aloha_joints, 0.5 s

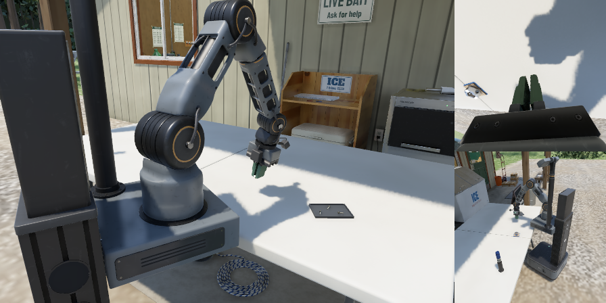R joints -20 32 117 22 34 -18, 418 172 74, -10 18 -98, 33 -92 -20, 6. Torso joints 480. Base. Camera -137 -617 475, 46 83 -32, 88 -48 0
[-0.352, 0.564, 2.046, 0.377, 0.585, -0.311, 0.06, 0.480, 0.000, 0.000, 0.000]

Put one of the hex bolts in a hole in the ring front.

[-0.605, 0.676, 1.885, 0.427, 0.888, 0.200, 0.00, 0.480, 0.000, 0.000, 0.000]
